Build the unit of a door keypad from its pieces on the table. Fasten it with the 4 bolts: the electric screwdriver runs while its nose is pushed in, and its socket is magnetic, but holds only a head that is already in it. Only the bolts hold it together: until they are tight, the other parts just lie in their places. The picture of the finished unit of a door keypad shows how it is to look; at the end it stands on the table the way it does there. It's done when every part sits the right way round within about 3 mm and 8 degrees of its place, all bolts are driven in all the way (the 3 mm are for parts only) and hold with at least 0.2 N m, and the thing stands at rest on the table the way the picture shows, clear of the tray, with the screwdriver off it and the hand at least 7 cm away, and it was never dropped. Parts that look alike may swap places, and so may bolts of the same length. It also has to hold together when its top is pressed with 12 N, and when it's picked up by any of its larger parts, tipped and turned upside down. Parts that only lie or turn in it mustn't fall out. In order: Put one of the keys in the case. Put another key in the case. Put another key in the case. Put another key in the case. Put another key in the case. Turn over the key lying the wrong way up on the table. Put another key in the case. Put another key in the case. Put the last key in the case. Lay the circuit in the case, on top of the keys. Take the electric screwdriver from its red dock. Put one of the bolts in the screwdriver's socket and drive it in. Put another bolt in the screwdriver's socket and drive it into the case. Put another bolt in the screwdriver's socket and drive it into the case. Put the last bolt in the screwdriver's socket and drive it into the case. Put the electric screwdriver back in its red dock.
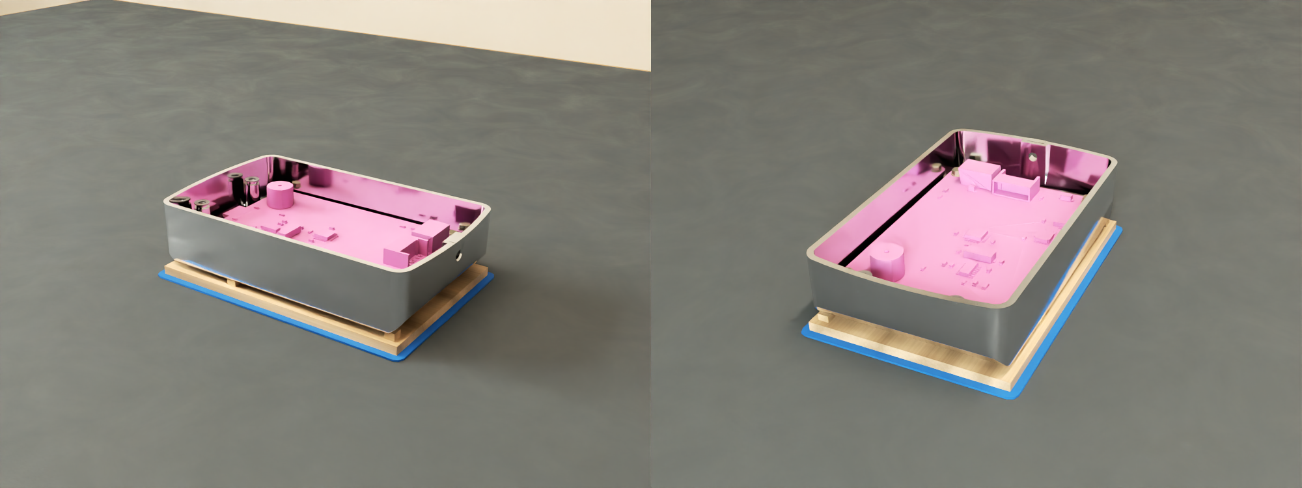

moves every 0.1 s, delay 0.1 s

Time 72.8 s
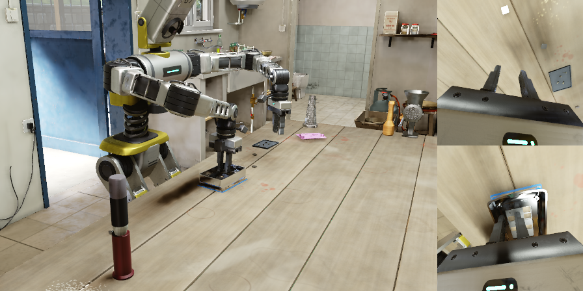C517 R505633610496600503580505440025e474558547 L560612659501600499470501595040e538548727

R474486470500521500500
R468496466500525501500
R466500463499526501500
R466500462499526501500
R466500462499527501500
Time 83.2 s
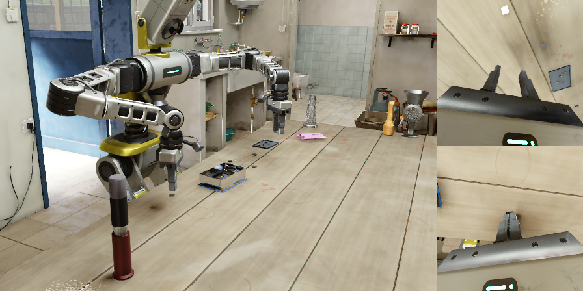C517 R468627551500600499491499400003e401553525 L560611658501600499470501595040e538547727

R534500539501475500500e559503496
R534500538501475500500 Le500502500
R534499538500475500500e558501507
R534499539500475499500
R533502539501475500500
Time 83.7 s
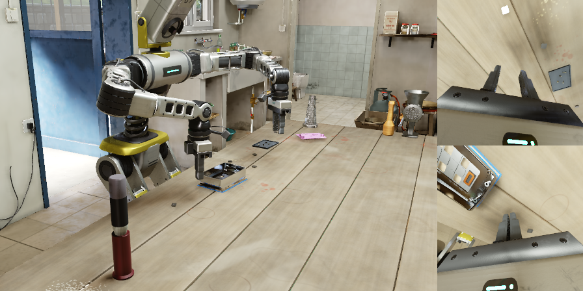C517 R487627573500600499539499408003e433553524 L560611659501600499470501595040e538546727

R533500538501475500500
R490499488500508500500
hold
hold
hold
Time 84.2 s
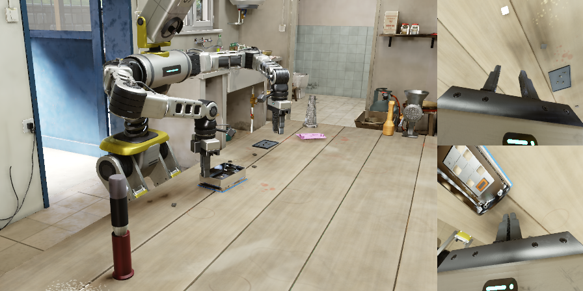C517 R489627576500600500546500411003e441555526 L559611658501600499470501595040e539546727

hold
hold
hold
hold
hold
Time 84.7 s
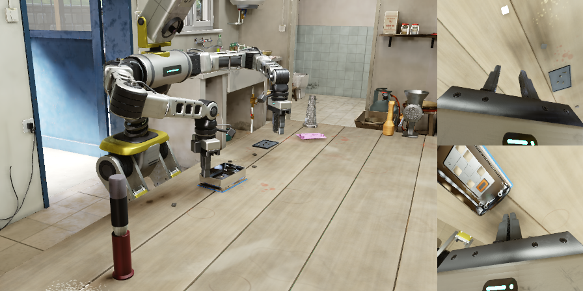C517 R490627576500600499546500411003e441555526 L560612659501600499470501595040e538546727

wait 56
R499500500500500500506
R491500491500496500500
R481500479500491499505
R472499470500488499500e455492491
R466499465500485500505
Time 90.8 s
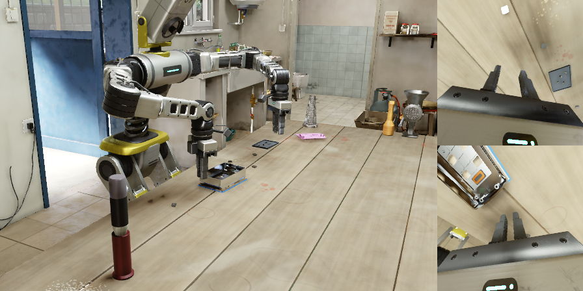C517 R486627572500600499551499414013e434555524 L560612659501600499470501595040e538546727

R464499462500484500500
R464500462500484500505
R465502463500484500500
R468505464499483501504
R472513469499485501500
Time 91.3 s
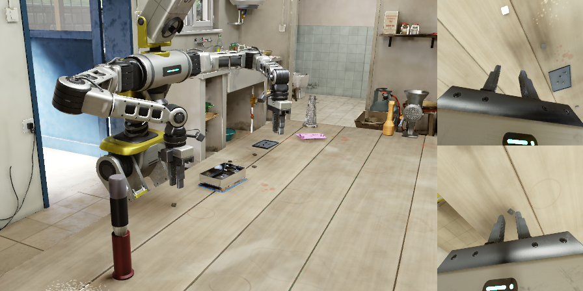C517 R466627552501600500574499432023e402552524 L560612658501600499470501595040e538546727

R477520475500487500503
R482522481500489500500
R487520485500491500500
R492513492500495500500
R497505497
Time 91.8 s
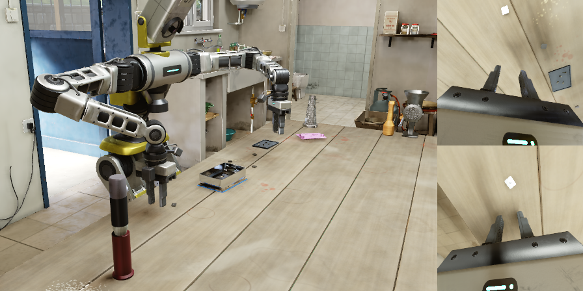C517 R454636539501600500587499452030e389551529 L560612659501600499470501595040e538546727

hold
hold
hold
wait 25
R501500501500502500500
R504500504500510500500
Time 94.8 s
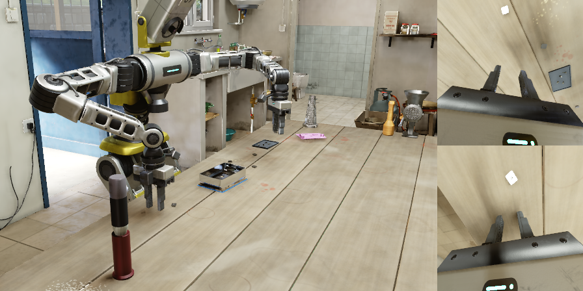C517 R454637538501600499588499453030e389551529 L560612658501600499470501595040e538546727

R508500508500519500500
R510501510500526500500
R511501512500529500500
R511500513500531500500
R511500513500532500500
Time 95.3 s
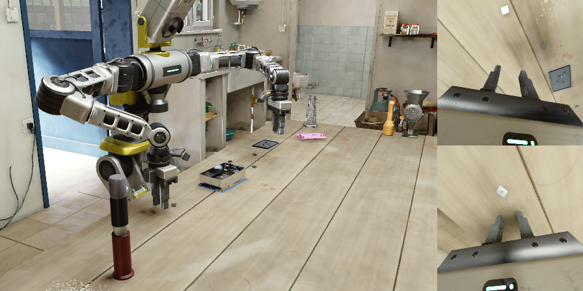C517 R458638542501600499565499424030e394553527 L560612658501600499470501595040e538546727

R511500512500532500500e518500495
R511501512500531500500
R511501511500530500500
R509502510500527500500
R507505507500519500500
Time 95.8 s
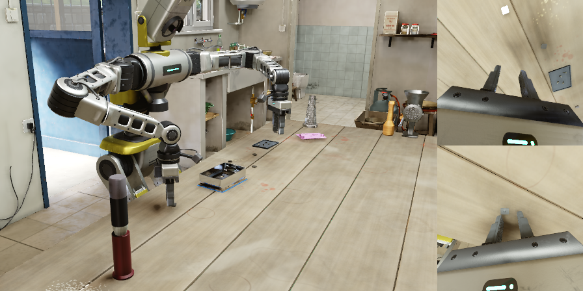C517 R464638549500600499512499401030e403554524 L560612658501600499470501595040e538546727

R505508504500511500500
R503509502
R501509501
hold
hold
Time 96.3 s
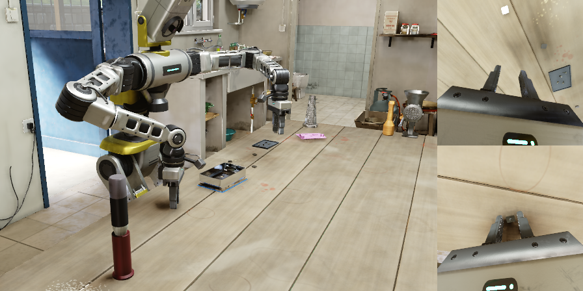C517 R467642551500600499492499400030e408556523 L560611658501600499470501595040e538546727

R500503500500500500500
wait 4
R499500500
R499497500500499500500
R499496500
hold
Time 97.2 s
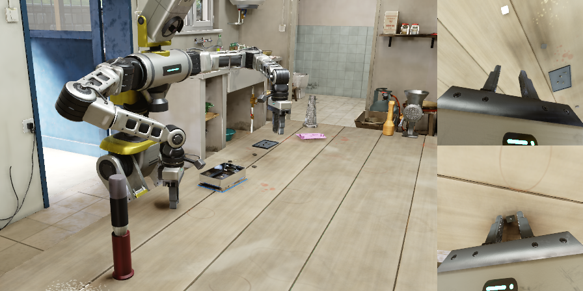C517 R466641551500600499492499400030e407556523 L560612658501600499470501595040e538546727

hold
hold
hold
R500500500500500500477
hold
R500500500
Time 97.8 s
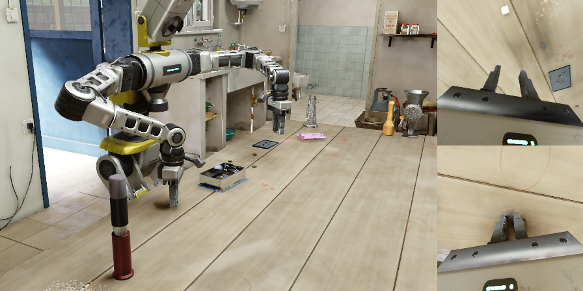C517 R466641551500600499493499400016e407555523 L560611658501600499470501595040e538546727

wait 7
R504491504500496500500
R509479510500490500500
R516472518500484500500e518492497
R522471526500479500500
R527478531500477500500
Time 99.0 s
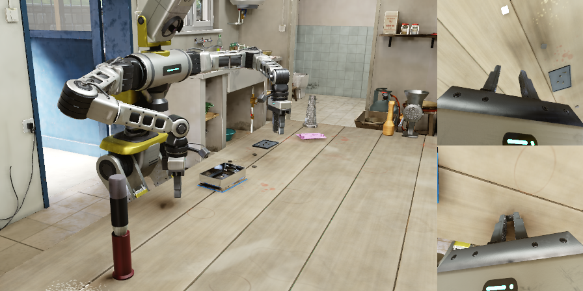C517 R470633556501600499507499400016e411554523 L560611658501600499470501595040e538546727

R531489535500477500500
R534496536500478500500e558500506
R534499537500478500500
R534500537500478500500
R533499538501479500500
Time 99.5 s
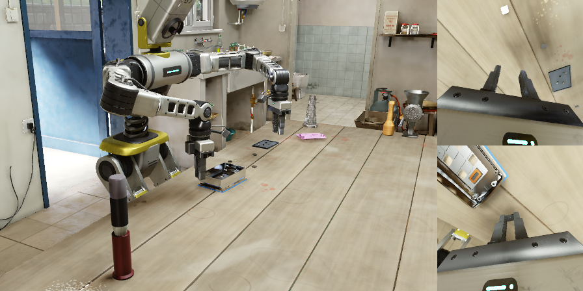C517 R487627574500600499548499412016e439553525 L560612659501600500470501595040e538547727

R531500537501479500500
R529502534500478499500
R524506527500483499500
R518509519500489499500
R510507510500494500500
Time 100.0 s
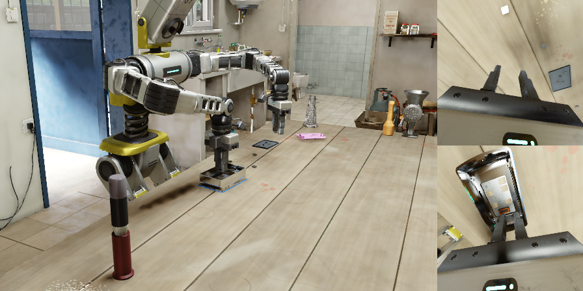C517 R504628593500600499578499437016e463555536 L560612659501600499470501595040e538547727

R503503504
hold
hold
hold
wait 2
R500504499499500499500
